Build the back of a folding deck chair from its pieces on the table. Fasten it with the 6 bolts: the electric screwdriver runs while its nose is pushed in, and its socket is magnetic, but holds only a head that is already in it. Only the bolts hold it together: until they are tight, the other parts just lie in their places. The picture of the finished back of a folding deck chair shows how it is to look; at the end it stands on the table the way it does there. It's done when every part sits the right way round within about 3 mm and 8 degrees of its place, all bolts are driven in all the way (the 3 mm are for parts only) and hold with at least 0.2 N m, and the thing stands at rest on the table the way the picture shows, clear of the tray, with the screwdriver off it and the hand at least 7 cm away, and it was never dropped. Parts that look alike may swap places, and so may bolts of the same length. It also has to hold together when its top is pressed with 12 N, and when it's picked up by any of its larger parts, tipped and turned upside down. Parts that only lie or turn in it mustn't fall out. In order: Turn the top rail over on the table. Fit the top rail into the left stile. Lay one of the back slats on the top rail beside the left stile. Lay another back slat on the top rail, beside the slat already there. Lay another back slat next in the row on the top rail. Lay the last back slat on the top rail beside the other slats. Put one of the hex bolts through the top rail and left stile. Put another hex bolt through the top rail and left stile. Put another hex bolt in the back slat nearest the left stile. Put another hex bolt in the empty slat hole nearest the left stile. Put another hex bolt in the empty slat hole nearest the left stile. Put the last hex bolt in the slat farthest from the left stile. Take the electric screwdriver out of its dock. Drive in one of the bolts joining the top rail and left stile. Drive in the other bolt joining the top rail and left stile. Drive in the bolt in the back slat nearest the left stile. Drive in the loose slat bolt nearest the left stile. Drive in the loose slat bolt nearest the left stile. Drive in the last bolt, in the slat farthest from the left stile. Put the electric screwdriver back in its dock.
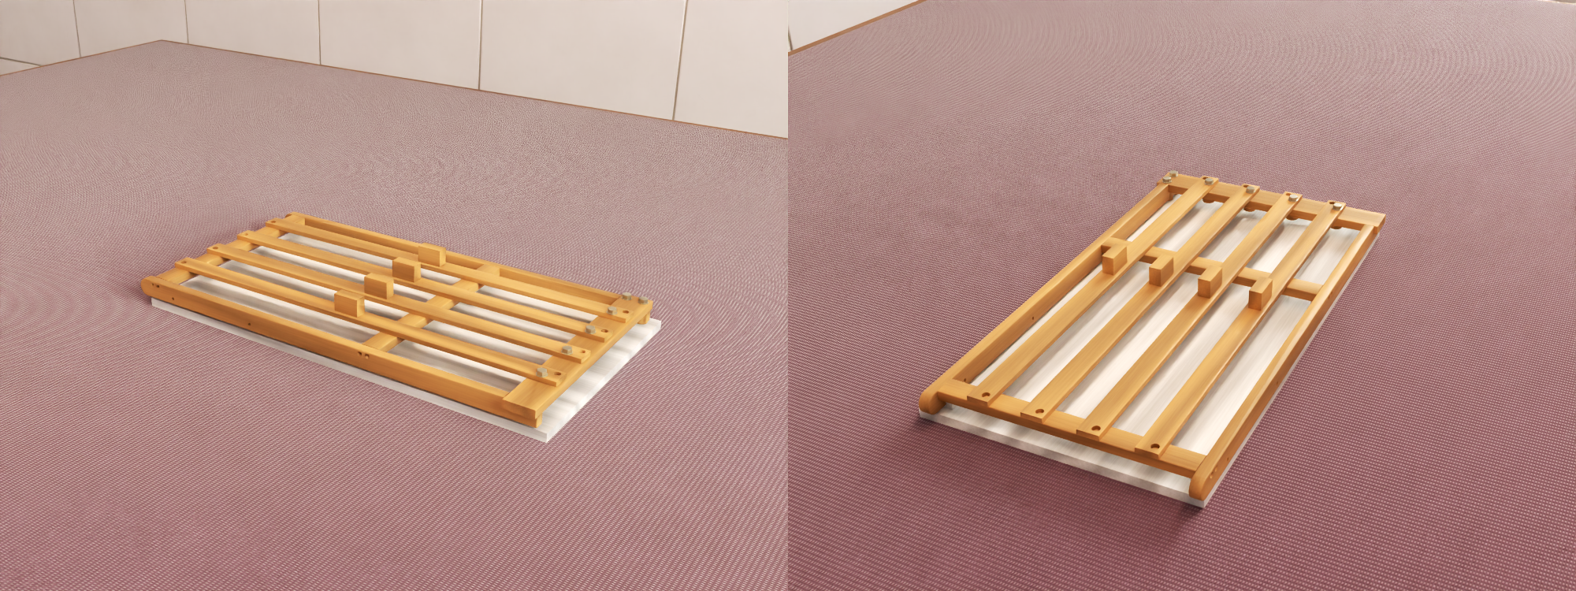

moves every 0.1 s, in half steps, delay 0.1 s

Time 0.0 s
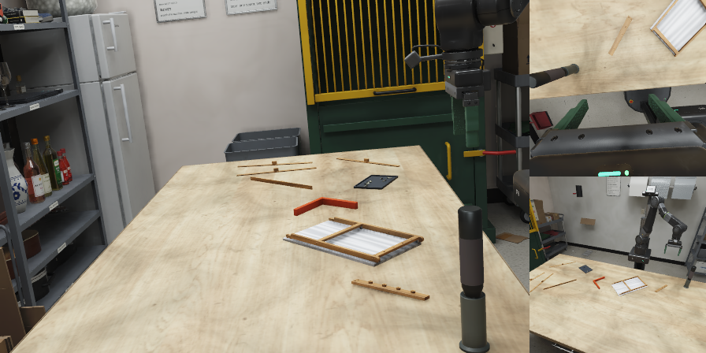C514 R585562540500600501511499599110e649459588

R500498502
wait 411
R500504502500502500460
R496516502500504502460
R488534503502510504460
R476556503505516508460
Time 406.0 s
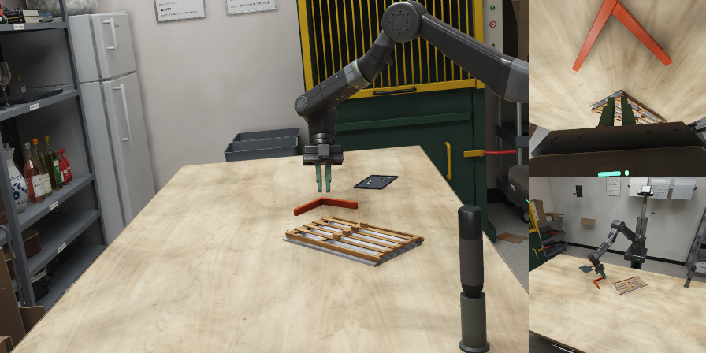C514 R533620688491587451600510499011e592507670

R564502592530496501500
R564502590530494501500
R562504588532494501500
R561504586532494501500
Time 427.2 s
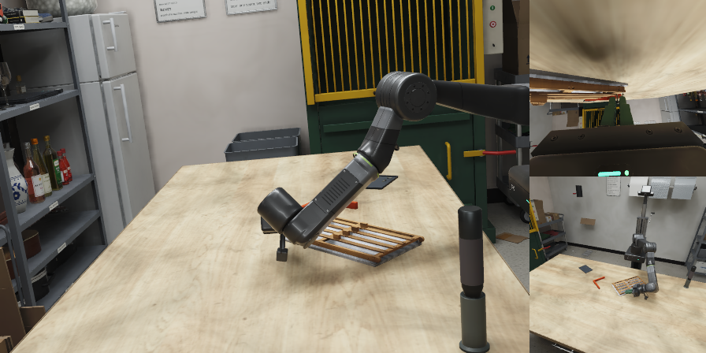C514 R502627632509550586401499511006e570545593

R504502542501498506500
R506504534
R502502518
R501502510
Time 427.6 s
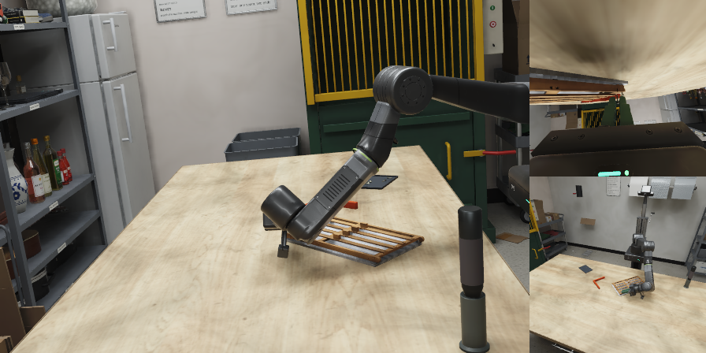C514 R503628638507550587401497510006e570543597

R501502510
hold
hold
hold
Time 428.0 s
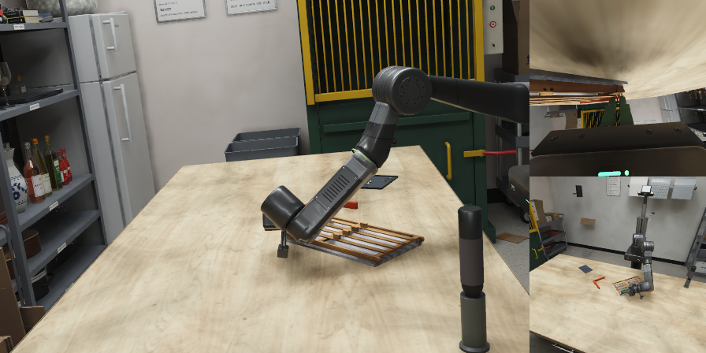C514 R502628640507550587401497510006e570543598

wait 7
R500502500
R500506500
R502508500
R504506502
R504506502
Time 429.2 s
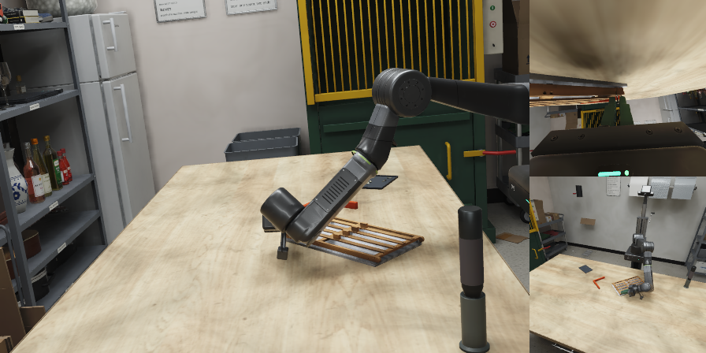C514 R502629639507549587401497510006e569544597

R502506502500500500500
hold
hold
hold
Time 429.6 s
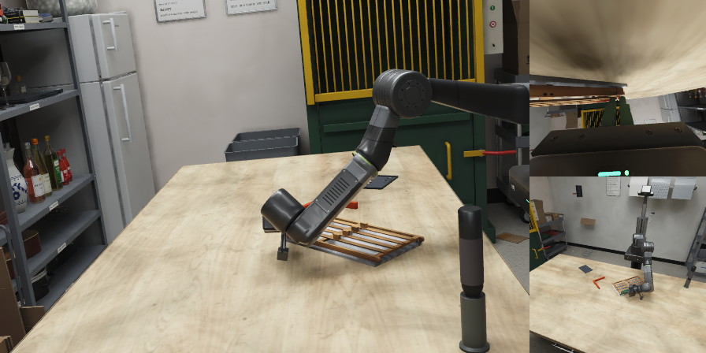C514 R502629639507549587401496510006e569545597

hold
hold
hold
R502504500
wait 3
